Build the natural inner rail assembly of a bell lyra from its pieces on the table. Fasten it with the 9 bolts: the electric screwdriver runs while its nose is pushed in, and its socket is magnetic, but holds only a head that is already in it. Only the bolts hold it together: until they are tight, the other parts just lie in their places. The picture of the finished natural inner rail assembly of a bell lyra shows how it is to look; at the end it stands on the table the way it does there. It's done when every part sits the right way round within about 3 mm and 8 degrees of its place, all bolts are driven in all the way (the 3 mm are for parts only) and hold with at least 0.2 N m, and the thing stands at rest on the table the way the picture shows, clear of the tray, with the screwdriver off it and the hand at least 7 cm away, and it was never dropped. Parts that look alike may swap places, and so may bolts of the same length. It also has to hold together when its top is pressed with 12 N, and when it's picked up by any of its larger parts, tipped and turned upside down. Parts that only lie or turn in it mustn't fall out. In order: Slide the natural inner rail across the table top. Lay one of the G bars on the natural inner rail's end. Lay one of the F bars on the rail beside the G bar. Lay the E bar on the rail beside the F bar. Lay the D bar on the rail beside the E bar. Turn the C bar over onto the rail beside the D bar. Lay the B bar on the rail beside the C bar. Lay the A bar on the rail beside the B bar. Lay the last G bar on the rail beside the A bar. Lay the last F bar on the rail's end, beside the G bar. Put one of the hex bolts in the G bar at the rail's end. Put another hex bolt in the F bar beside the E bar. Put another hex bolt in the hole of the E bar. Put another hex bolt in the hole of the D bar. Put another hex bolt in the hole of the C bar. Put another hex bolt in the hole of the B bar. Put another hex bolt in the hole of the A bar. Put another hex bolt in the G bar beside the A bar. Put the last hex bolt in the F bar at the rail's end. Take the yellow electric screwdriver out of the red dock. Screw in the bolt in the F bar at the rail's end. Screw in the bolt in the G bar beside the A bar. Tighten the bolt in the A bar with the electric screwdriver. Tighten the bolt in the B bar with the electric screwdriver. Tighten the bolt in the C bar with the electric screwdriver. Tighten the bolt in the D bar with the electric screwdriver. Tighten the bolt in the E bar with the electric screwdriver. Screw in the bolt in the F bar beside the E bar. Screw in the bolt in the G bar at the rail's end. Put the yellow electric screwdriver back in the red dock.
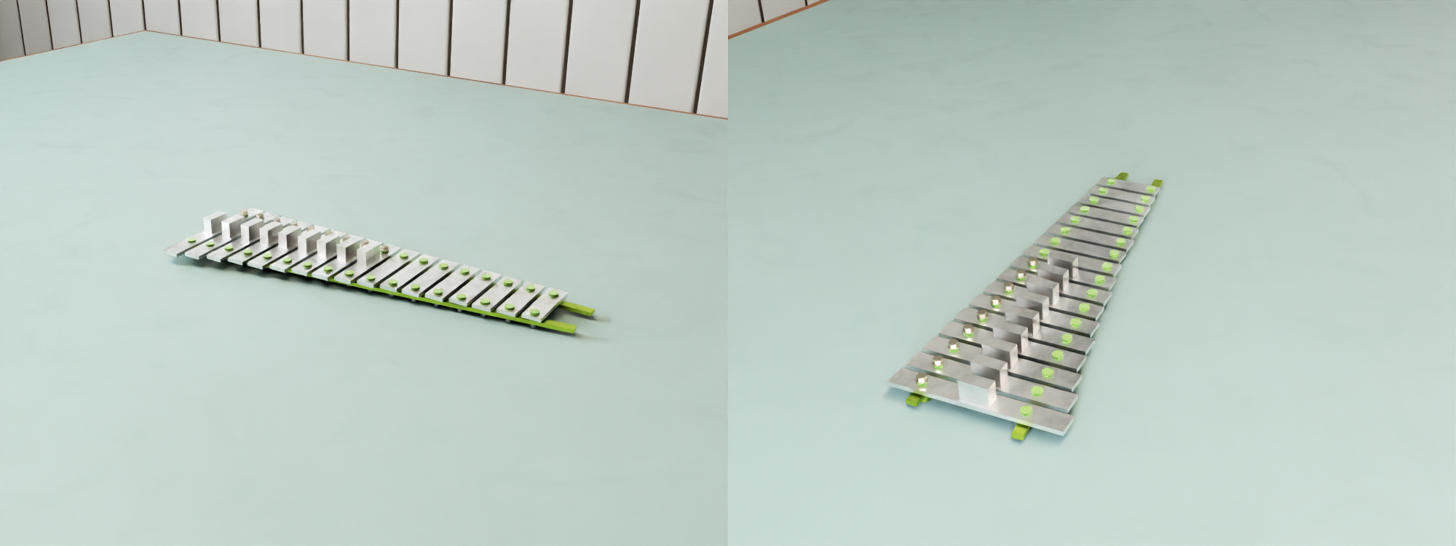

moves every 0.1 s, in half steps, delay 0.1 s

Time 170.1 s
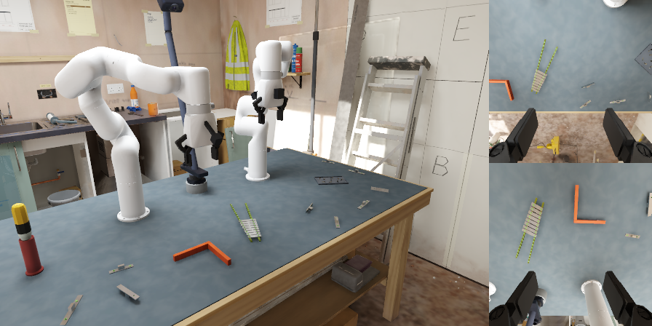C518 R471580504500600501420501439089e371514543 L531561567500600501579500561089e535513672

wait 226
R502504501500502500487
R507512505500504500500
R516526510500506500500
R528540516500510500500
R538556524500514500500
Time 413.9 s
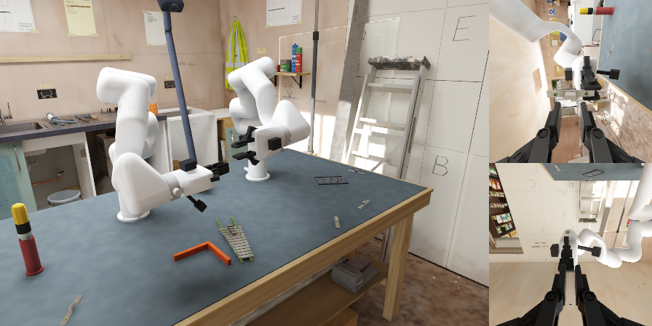C518 R489579485580491560440500580012e416521527 L499568492420509440509600503027e507522618

hold
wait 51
L495500496
L490500492502500501500
L483500488503502499500
L482502485
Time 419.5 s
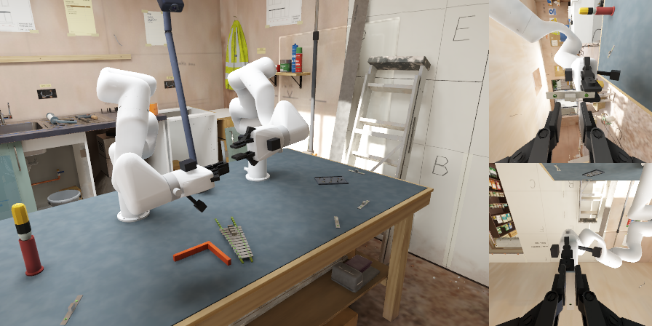C518 R489579485580491560440500580012e416521527 L498568491420509441509600504027e506522618

L481502487
L486502491
L492500493
L493502495502500501500
hold
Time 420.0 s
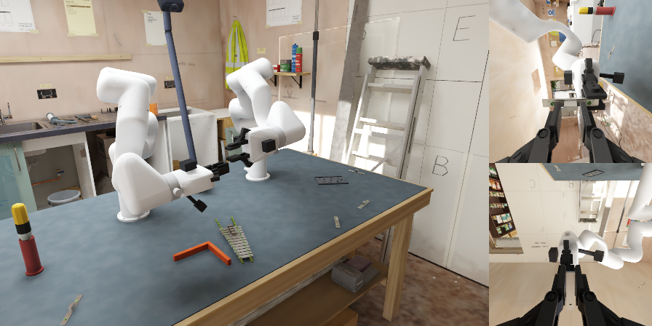C518 R489579485580491560440500580012e416521527 L494568488420510441509599504027e505524616

hold
L500500500500500500489
hold
hold
hold
hold
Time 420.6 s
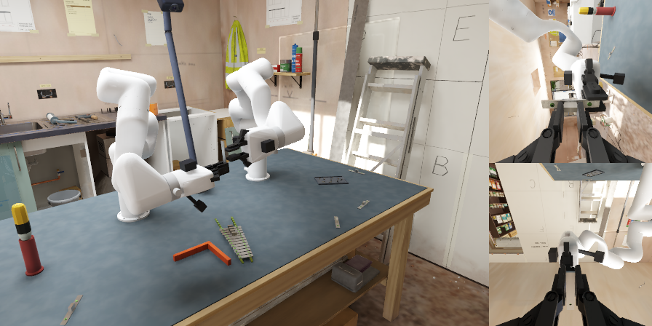C518 R489579485580491560440500580012e416521527 L494568487420510441509599505018e505524616

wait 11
R500500500500500500514 L500500500500500500491
R500500500500500500512 L500500500500500500491
L500500500500500500491
hold
hold
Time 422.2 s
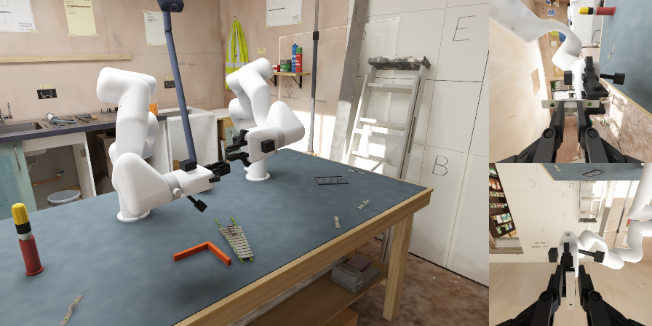C518 R489579485580491560440500580024e416521527 L494568487420510441509599505017e505524616

hold
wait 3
R498500499
R495500496
R487502489
R476504483501500503500
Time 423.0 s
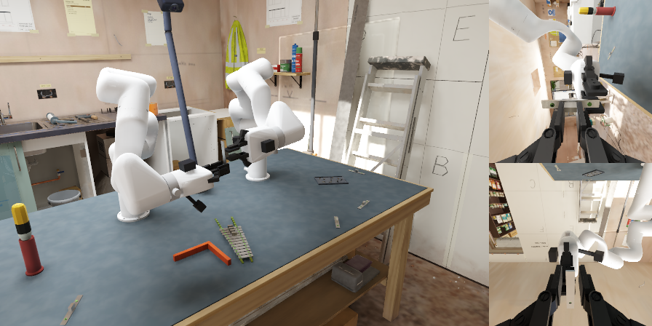C518 R487579484580491560440500580024e416521526 L494568487420510441509599505017e505524616

R460504481505500510500e501504492
R447504481510498519506
R435506485517498529500 L499504502496500494500
R427506491523500542500 L499508504492502487500
R420504499529502555497 L499516508487504476500
